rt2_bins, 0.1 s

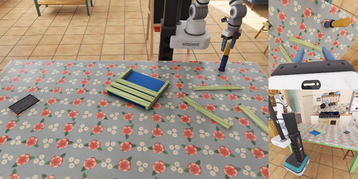R 191 -400 1009, 0 0 -100, 85 53 0, 63. Base. Camera -273 -1639 1672, -7 77 -64, 100 9 0

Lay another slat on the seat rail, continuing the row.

0 119 112 125 129 129 132 109 128 128 128
